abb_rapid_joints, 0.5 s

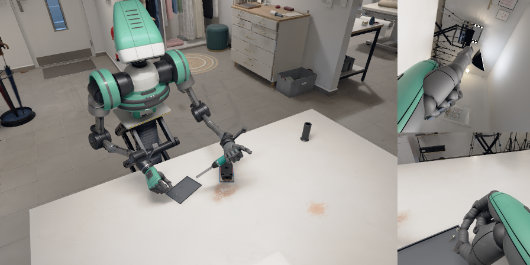R joints -6 12 -9 120 -1 -38 61, 515 -146 809, 51 52 -68, 83 -52 22, 0, tips 18 40 106, 19 52 108, 7 44 67, -10 42 60, -21 41 54. L joints 27 13 -18 84 136 -19 31, 652 84 1003, 32 -63 70, -89 4 45, 0, tips 66 -94 80, 22 -38 68, 5 -36 69, -11 -31 64, -27 -38 71. Torso joints 229. Base. Camera 1316 -553 1738, -67 47 -58, 60 80 -4
T_ROB_R: MoveAbsJ [-6.2,12.2,-8.8,119.8,-0.5,-38.3,61.0], vmax, fine, tool0;
T_ROB_R: g_MoveTo 0.0;
T_ROB_R: Set_thumb [18.1,39.7,106.3];
T_ROB_R: Set_index [19.2,52.0,108.0];
T_ROB_R: Set_middle [6.7,44.2,67.5];
T_ROB_R: Set_ring [-10.4,41.8,59.9];
T_ROB_R: Set_little [-21.1,40.6,54.5];
T_ROB_L: MoveAbsJ [27.3,13.3,-17.6,83.8,136.3,-19.5,30.6], vmax, fine, tool0;
T_ROB_L: g_MoveTo 0.0;
T_ROB_L: Set_thumb [65.9,-94.4,79.7];
T_ROB_L: Set_index [21.8,-37.6,67.9];
T_ROB_L: Set_middle [4.8,-35.6,68.8];
T_ROB_L: Set_ring [-11.0,-30.8,64.5];
T_ROB_L: Set_little [-27.4,-37.7,70.9];
Set_torso [229.4];
Set_base [0.0,0.0,0.0];

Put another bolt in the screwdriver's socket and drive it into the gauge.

T_ROB_R: MoveAbsJ [-8.9,19.3,-4.0,121.7,7.5,-36.9,60.7], vmax, fine, tool0;
T_ROB_R: Set_thumb [18.1,36.6,106.5];
T_ROB_R: Set_index [18.2,57.9,108.0];
T_ROB_R: Set_middle [6.7,44.3,70.5];
T_ROB_R: Set_ring [-10.4,41.8,61.9];
T_ROB_R: Set_little [-21.2,40.6,56.5];
T_ROB_L: MoveAbsJ [28.4,22.0,-21.3,90.5,133.6,-14.4,34.9], vmax, fine, tool0;
T_ROB_L: Set_thumb [64.2,-95.3,79.8];
T_ROB_L: Set_index [21.7,-39.2,63.7];
T_ROB_L: Set_middle [5.0,-38.2,64.3];
T_ROB_L: Set_ring [-11.9,-33.6,60.2];
T_ROB_L: Set_little [-27.4,-37.8,69.0];
